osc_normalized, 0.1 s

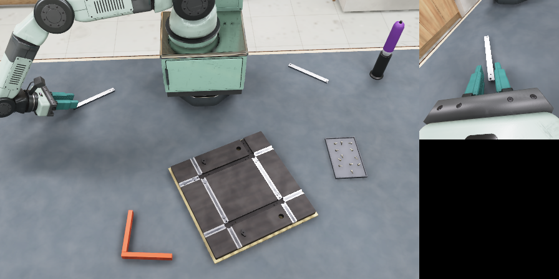R 79 -439 35, -43 73 -53, 86 51 0, 26. Camera 1001 -31 1071, -58 3 -81, 5 100 0

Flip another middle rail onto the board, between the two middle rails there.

[0.000, -0.001, -0.016, 0.000, 0.000, 0.000, 0.46]
